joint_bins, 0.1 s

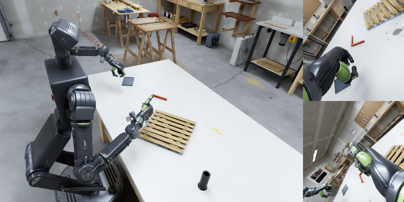R joints -19 32 1 128 112 -19 11, 390 -144 242, 24 96 11, 95 -26 15, 0, tips 66 95 79, 22 35 64, 6 32 58, -12 29 53, -27 35 68. L joints 21 80 -22 125 80 -58 4, 400 294 172, 0 -1 -100, -82 57 0, 4, tips 18 -33 106, 18 -61 108, 7 -44 74, -10 -40 66, -21 -39 60. Torso joints 397. Base. Camera -53 -999 942, 41 70 -59, 88 -48 4

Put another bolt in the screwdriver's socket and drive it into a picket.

137 128 136 115 136 116 127 1 128 128 128 128 128 128 128 128 128 128 128 128 128 128 128 128 128 128 128 128 128 128 11 128 128 128 128 128 128 128 128 128 128 128 128 128 128 128 128 128 128 128
